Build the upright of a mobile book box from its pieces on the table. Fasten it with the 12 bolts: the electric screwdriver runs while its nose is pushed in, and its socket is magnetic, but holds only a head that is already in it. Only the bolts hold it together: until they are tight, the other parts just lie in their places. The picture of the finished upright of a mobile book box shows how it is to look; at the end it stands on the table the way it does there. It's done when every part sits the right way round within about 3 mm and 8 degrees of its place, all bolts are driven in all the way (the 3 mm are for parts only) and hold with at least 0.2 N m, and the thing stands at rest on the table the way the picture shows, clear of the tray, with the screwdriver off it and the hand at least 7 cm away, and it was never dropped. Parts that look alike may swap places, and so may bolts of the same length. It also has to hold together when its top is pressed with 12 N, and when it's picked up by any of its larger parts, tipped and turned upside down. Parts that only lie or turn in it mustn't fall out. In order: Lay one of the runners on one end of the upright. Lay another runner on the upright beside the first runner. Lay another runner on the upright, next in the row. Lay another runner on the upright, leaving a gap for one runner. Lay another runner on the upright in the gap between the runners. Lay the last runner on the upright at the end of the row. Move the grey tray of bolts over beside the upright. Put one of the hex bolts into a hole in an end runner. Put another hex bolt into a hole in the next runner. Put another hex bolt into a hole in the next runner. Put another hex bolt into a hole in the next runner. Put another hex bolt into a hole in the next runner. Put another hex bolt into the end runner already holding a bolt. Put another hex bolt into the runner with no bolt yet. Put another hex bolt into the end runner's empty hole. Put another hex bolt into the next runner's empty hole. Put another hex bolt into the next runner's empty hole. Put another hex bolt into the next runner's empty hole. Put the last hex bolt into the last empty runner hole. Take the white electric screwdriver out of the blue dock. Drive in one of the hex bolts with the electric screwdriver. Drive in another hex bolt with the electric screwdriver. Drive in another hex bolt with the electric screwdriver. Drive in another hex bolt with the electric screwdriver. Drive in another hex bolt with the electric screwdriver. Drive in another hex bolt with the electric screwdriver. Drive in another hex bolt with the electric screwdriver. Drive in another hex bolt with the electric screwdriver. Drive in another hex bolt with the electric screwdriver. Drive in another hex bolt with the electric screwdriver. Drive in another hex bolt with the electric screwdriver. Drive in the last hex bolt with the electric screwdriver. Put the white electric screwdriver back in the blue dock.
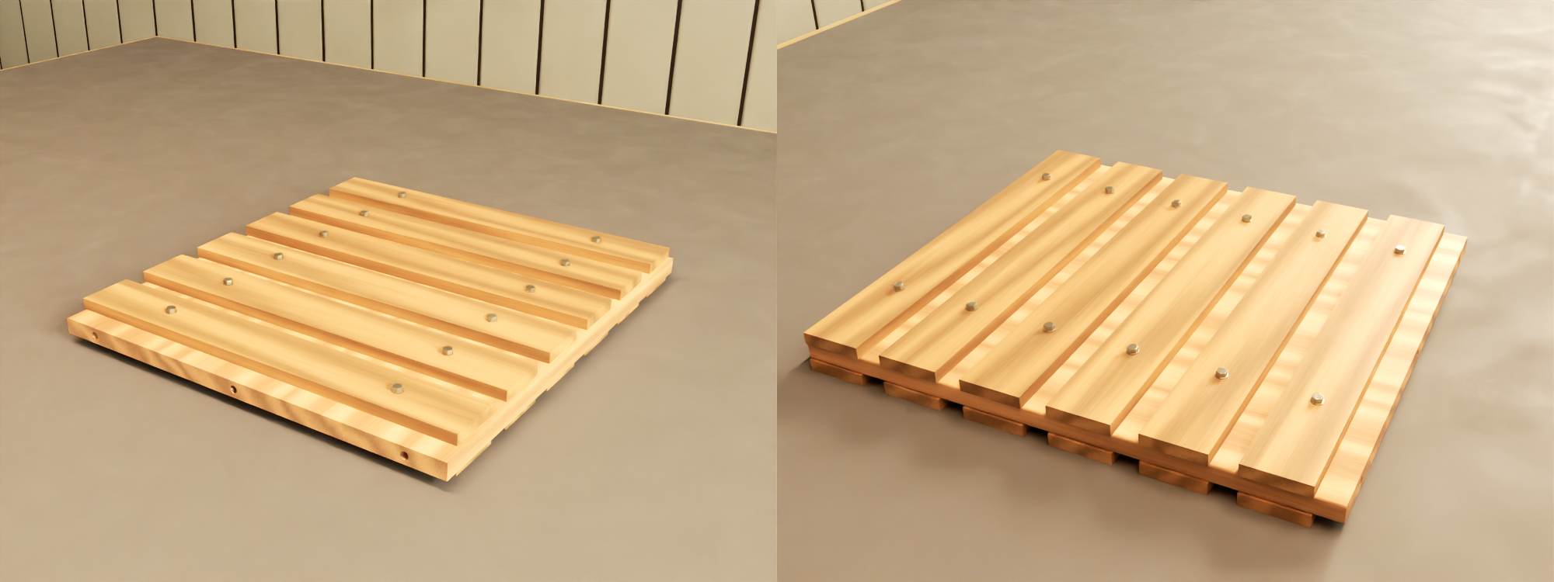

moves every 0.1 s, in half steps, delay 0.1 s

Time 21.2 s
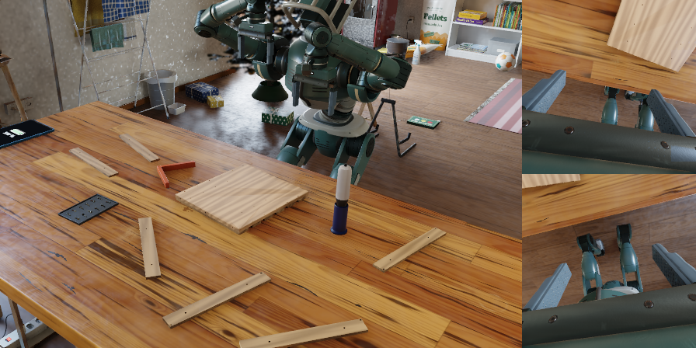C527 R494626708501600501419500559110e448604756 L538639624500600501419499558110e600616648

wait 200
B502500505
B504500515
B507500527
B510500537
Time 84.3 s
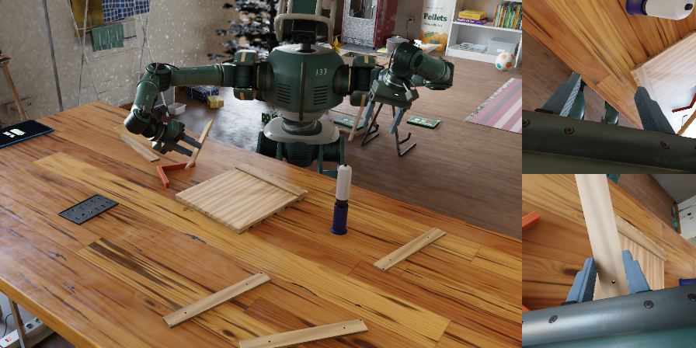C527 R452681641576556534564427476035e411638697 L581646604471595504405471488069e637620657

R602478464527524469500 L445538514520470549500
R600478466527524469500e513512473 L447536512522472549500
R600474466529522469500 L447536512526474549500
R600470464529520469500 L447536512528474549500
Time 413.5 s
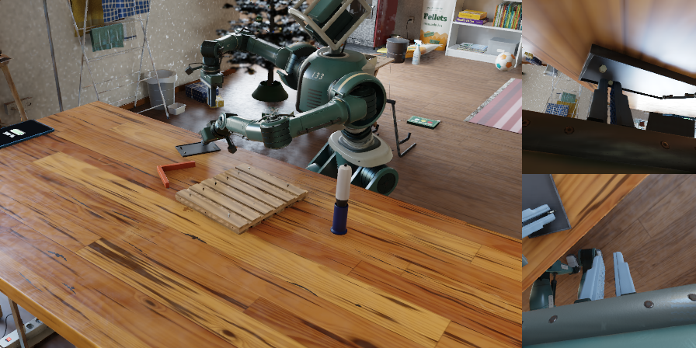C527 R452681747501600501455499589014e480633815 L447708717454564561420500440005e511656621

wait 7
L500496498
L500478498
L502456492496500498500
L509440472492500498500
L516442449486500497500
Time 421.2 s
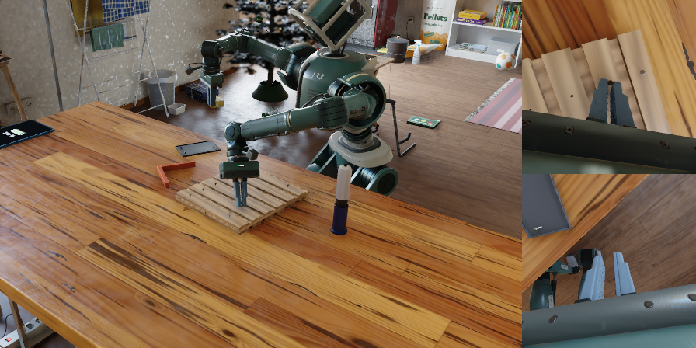C527 R452681747501600501455499589014e480633815 L487702589508585448405491470006e545627588

L498502502
hold
L500504500
hold
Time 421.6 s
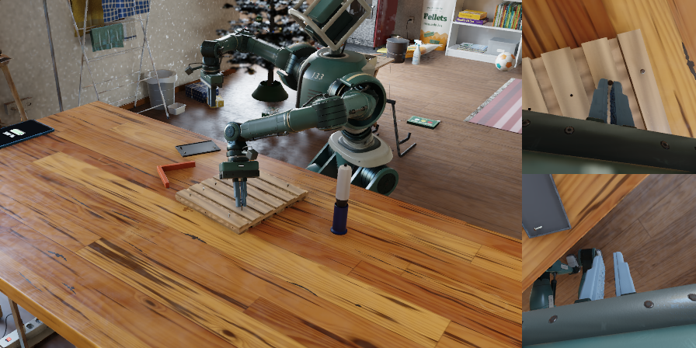C527 R452681747501600501455499589014e480633815 L487702589508585448405491470006e545627588

hold
hold
hold
hold
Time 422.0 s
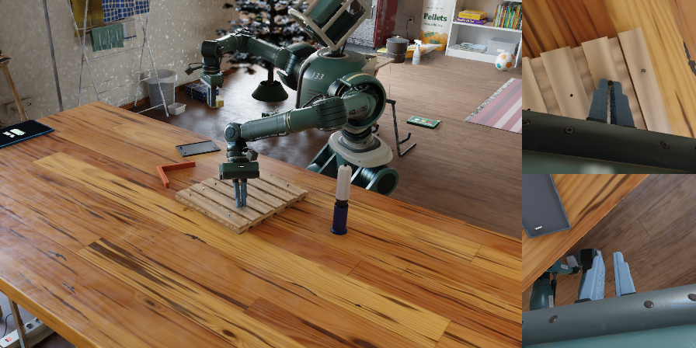C527 R452681747501600501455499589014e480633815 L487703589508585448405491470006e545628588

hold
hold
hold
hold
hold
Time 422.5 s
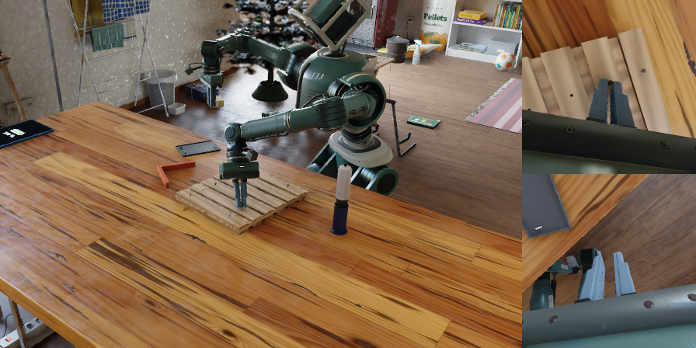C527 R452681747501600501455499589014e480633815 L487702589508585448405491470006e545628588

hold
hold
hold
hold
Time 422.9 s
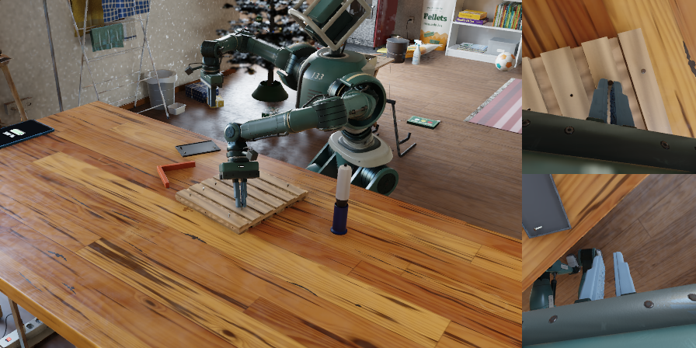C527 R452681747501600501455499589014e480633815 L487702589508585448405491470006e545628588

hold
L500500500500500500515
L500502500500500500508
hold
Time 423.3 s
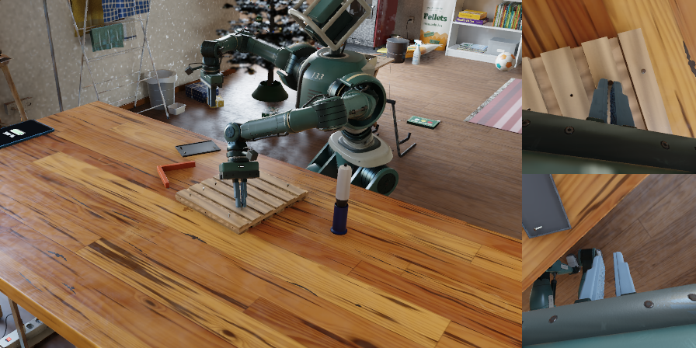C527 R452681747501600501455499589014e480633815 L487702589508585448405491470010e545628588

hold
L500496500
L500478500
L496464510504500502500
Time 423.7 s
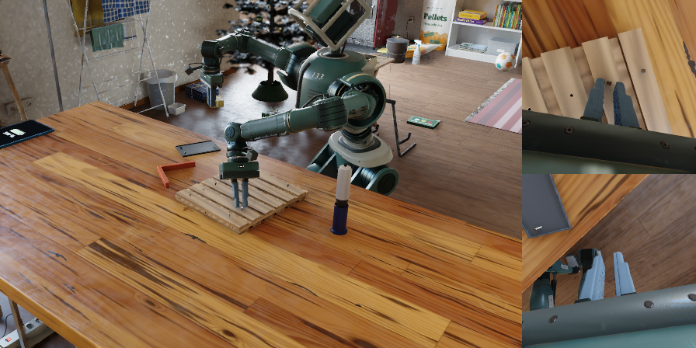C527 R452681747501600501455499589014e480633815 L487701589508585448405491470014e546627588

L488462542514500505500
L483472571524502507500
L478490593532502509500
L475504605534500509500
